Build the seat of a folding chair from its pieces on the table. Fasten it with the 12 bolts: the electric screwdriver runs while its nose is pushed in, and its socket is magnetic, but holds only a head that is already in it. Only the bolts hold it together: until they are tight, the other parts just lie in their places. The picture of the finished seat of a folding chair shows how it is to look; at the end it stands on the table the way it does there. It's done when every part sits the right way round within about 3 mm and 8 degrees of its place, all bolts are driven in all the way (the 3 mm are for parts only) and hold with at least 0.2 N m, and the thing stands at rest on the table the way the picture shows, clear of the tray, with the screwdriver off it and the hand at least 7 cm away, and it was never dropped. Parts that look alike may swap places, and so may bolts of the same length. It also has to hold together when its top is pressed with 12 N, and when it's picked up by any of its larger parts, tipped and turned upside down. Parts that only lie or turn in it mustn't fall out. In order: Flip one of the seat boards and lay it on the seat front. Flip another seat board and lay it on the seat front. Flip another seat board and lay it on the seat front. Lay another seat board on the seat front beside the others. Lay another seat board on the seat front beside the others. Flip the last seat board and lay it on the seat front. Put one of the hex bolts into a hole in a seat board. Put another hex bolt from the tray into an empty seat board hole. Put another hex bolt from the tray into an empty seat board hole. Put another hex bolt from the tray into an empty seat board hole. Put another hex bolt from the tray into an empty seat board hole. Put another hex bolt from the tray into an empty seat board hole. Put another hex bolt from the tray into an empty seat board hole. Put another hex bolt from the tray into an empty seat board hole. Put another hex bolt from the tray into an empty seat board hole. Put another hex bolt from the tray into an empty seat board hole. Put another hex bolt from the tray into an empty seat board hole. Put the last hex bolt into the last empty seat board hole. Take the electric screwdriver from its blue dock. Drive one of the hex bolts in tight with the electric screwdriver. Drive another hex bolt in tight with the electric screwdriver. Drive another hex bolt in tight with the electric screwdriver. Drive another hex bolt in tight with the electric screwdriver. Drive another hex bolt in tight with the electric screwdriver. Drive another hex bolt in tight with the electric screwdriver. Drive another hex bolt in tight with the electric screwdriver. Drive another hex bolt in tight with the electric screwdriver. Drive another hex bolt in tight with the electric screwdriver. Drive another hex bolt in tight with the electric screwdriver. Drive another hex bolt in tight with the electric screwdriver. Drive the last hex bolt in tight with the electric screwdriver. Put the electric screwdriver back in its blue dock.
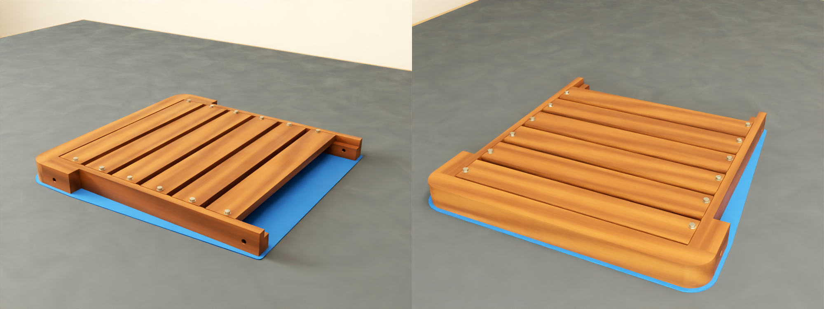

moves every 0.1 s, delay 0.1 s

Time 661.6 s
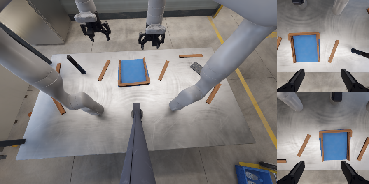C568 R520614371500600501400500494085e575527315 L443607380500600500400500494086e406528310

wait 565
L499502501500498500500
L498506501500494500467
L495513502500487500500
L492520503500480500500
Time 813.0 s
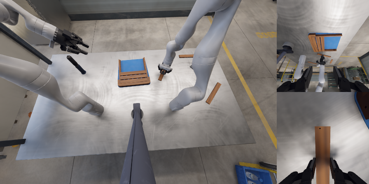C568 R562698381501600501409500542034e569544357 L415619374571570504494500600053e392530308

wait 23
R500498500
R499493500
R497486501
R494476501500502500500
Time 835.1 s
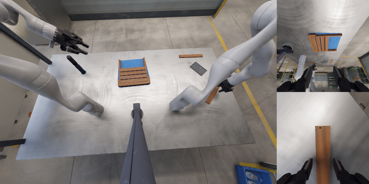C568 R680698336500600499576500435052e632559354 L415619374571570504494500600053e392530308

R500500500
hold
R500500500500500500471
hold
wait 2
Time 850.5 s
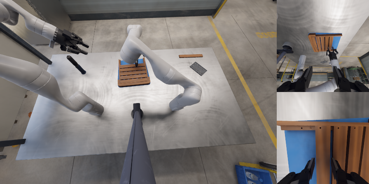C568 R495693402500599488510488401042e493586338 L415619374571570504494500600053e392530308

R500498500
R500494500
R500488500
R504481501
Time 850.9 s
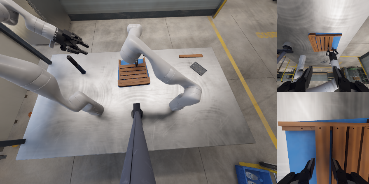C568 R495692402500599488510488401042e493585338 L415619374571570504494500600053e392530308

R511478503501500500510
R526483507e508488503
R538492509
R548498511501501500500
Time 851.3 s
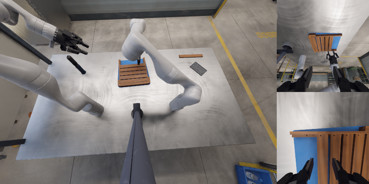C568 R505684405500599489510489401052e497579339 L415619374571570504494500600053e392530308

R550500511
R552500511501501500500e515493519
R552500512
R552500513502500500500
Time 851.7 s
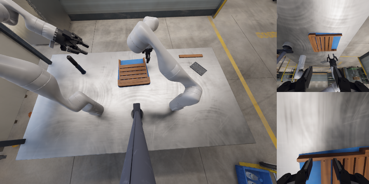C568 R527684409500600490509490401052e505576347 L415619374571570504494500600053e392530308

R552500513e519496522
R551501512501501499500
R551501512501501499500
R551501512502501500500
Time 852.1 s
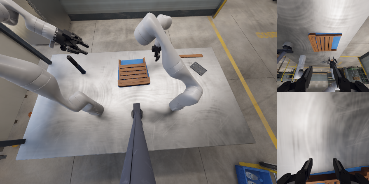C568 R549684415500600492508492401052e514574358 L415619374571570505494500600053e392530308

R550500512e525499524
R552500512501501500500
R553501512501501500500
R554501512502501500500e530502525
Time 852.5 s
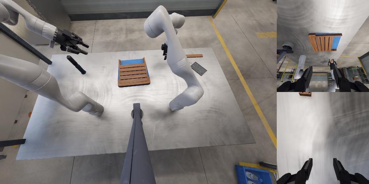C568 R572685420499600494507494400052e526573369 L415619374571570505494500600053e392530308

R552501511
R552502511501501500500
R552502511502501500500
R552500512e535506521
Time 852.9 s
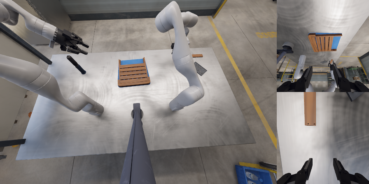C568 R591685424499600496506496400052e537575377 L415619374571570505494500600053e392530308

R552499512502501500500
R552500512
R554501513502501500500
R553502514e541513517
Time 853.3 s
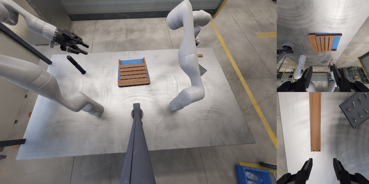C568 R617685430499600498505498400052e558578387 L415619374571570505494500600053e392530308

R552501513502501500500
R549502512
R546501509
R534501506501500500500
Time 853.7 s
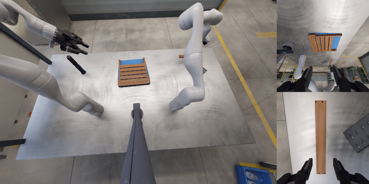C568 R638686435499600499504499400052e576584393 L415619374571570505494500600053e392530308

R522501504
R509501503e505504502
R503500501501501499500
hold
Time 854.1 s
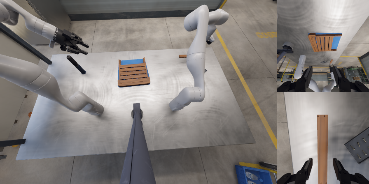C568 R644686436499600500504500400052e581586394 L415619374571570504494500600053e392530308

R500500500
hold
hold
hold
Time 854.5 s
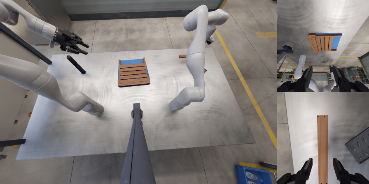C568 R644686436500600501503501400052e580586394 L415619374571570504494500600053e392530308

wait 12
R500501500
R500505500
R499512500
R499519500500499500500
R499522501
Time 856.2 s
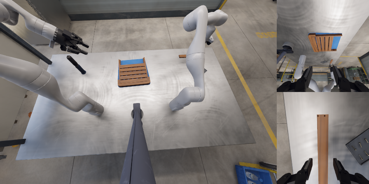C568 R644690436500600500504500400052e580588395 L415619374571570504494500600053e392530308

R499520501
R499516500
R500510500
R500505500
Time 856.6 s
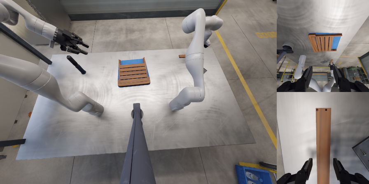C568 R643698436500600500504500400052e581591396 L415619374571570504494500600053e392530308

hold
hold
R500500500500500500471
hold
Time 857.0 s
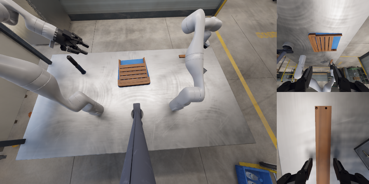C568 R643698436500600501504501400052e581591397 L415619374571570504494500600053e392530308

hold
hold
hold
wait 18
R500497500 L504501500500500499500
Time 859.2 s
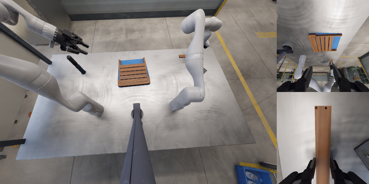C568 R643698436500600500504500400034e581591397 L415619374571570504494500600053e392530308

R500492500 L511501501500500496500
R498483499500500501500e497492497 L524504503501500491504
R493475497500500502500 L538507505501500486500
R483472495500500505500 L548509506501500483500
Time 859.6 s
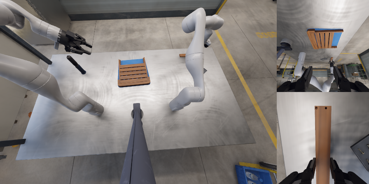C568 R643694436499600501504501400034e580590396 L422620375577563505494500600057e391531309

R470474491499500509500 L553508508501500482500
R459477487499500512500 L554507509501500481500e478514525
R453478485499500514500 L554507508502500481500
R451478483499500515500e495479487 L554508507502499481500
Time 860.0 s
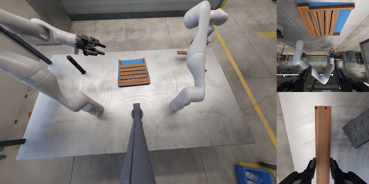C568 R626681431483599500504501400034e577577389 L447624379592538505495500600057e381537322

R450478483498499516500 L554508507501499480500
R450476484499499516500 L552509508501499481500
R452476483498500515500 L550509508501499482500
R452476482498500515500e496482487 L543508506501499484500
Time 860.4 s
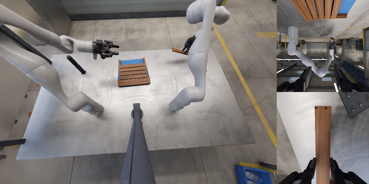C568 R605672424462592499504500400034e575568383 L469628382599511505495500600057e372552343

R451476482499500516500 L530506504501499489500
R451477482499500516500 L517503503501499494500
R451478482499500516500e496486487 L507501501500499497500
R450479482499499516500
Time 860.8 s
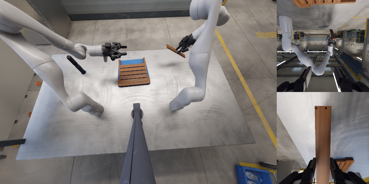C568 R587663417445583498504500400034e574562378 L478629384600500506494500600057e370561353

R452479481499499515500
R452478481499500515500
R453477482499500515500e494488488
R452476483499500515500
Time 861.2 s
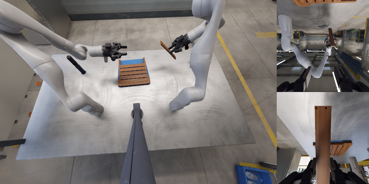C568 R564653408426567497505500400034e571555371 L478630383600499506494500600057e369562354

R452477483499499516500
R452478484499500516500
R452477485499500515500e492493491
R451476485499500515500e496491488
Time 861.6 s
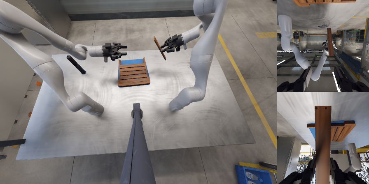C568 R543643401413549495505500400034e568551366 L478630383600499506494500600057e369562354

R453477485499500515500e503490488
R453478484499500515500
R453479483500500515500
R452479483500500515500
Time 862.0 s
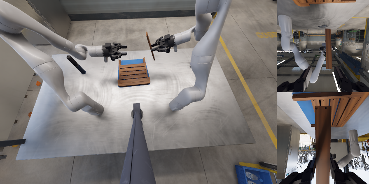C568 R525634395405532494506499400034e568548363 L478630383600499506494500600057e369562354

R452479484499501515500
R452478484499500515500
R455477484499500514500e495500498
R462481486499501512500
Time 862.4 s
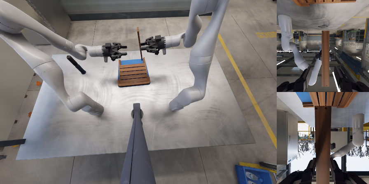C568 R505625388401510494506500400034e564547361 L478630383600499506494500600057e369562354

R474487491499501509500
R486493496500501505500
R495498499500500502500
hold
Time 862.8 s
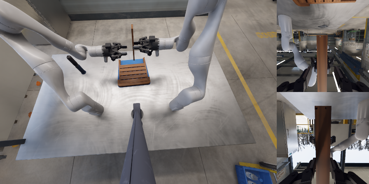C568 R495620384400499495505500400034e561548360 L478630383600499506494500600057e369562354

hold
hold
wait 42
L503500500
L507500500500500500490
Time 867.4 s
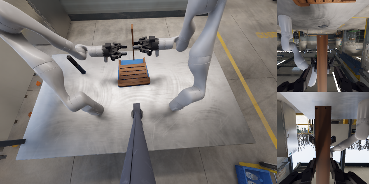C568 R495620385400499494506500400034e561548361 L478630384600499506494500600057e370562354

L514501499
L518503500500501500500
L519503500
L516502501
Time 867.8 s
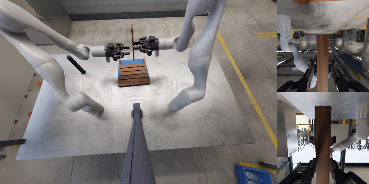C568 R495620385400499494506500400034e561548361 L483630383600499505495500600047e372563356

L512501499
R500500500 L506500500
L502500500
hold
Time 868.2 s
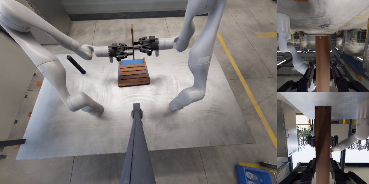C568 R495620385400499494506500400034e561548361 L488631384600499505495500600047e375564359

hold
L500500500500500500477
hold
hold
hold
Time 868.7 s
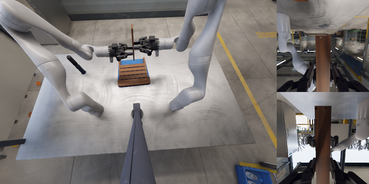C568 R495620385400499494506500400034e561548361 L488631384600499505495500600035e375564359

hold
hold
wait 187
R500500500500500500518
hold
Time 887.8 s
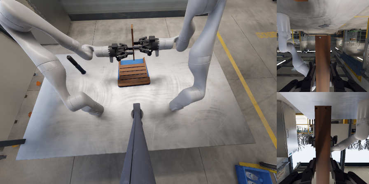C568 R495620385400499494506500400034e561548361 L488631383600499505495500600034e375564359

hold
hold
R503500500 L499501502500500502500
R511500501 L498506504499500505500
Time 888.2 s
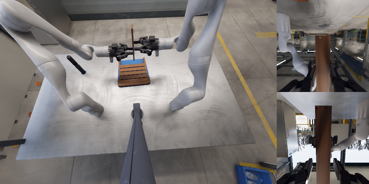C568 R495620384400499494506500400053e562548361 L488631383600499505495500600034e375563359

R523501503501500499500e519499503 L497513507498500510500
R536504504502500497500e531497502 L495522510498501517500
R545509505504499493460 L493528514497501523500
R549517504506498489460 L492530516497501526500e546467481
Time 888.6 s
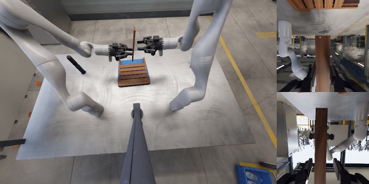C568 R507621386400503495505502400053e572547361 L487638387598518504495502600034e383555354

R550522504507497486460 L491530516497501527500e558469483
R549525505508497485463 L492530516497501527500e561475485
R548526506508498484500 L493530516497501527500e560483489
R547525506508498484500 L493529516497501527500e558490492
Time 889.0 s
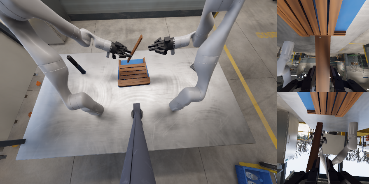C568 R527631388403523493509511401013e578545360 L483651394585553500496506600034e407545348

R548523505508497484500 L492528516497501527500e558495494
R549525504508497484500 L491529515497501527500e560501497
R550525504508497484500 L491531515497501527500e563508500
R550525505508496484500 L491532515497501527500e567516503
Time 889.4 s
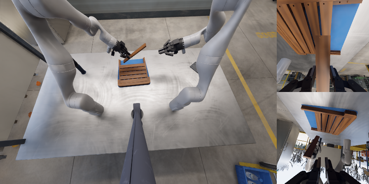C568 R548641390411545495515520403010e583545359 L480664400558581496494509599034e431545348

R549524505508495483500 L492531515497501528500e567523504
R549524504507495483500 L492531515497501528500
R548524505507495484500 L493530514497501525500
R549525505506495484500 L494530511497501520500
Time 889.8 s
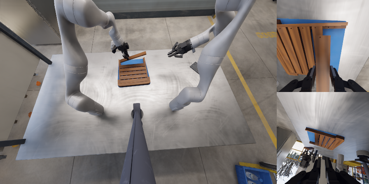C568 R569651391424564496527526407010e586545359 L476676407523597491491511599034e455556350

R549525505506494483500 L496526508498501514500
R550524504506494483500 L497520503499501508500
R550523503505494483500 L499511501
R550523504505494483500e499505507 L500505499
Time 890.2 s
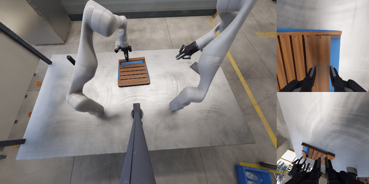C568 R590661393441581496540526412010e588546361 L475686410506599489491512599034e464564354

R549523506505493483500 L500502499
R550525506504492483500
R551525506503493483500
R552524504503493483500
